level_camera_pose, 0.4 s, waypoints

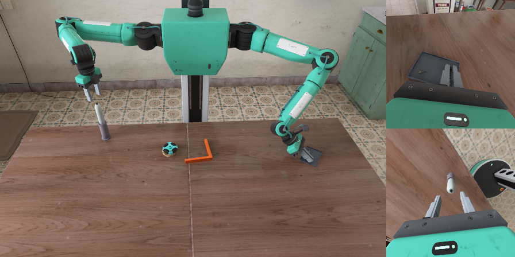R -462 723 1076, 0 100 1, 43 0 90, 48. L 549 971 905, 72 60 -36, -45 0 -89, 6. Base. Camera 989, 0 65 76, 100 0 0
R385681519500600501543500590048 L637743476572560464455500411006 B500500500

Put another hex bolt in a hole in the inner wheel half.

R385681519501600500543499590048 L636737477569563464461490409000 B500501500
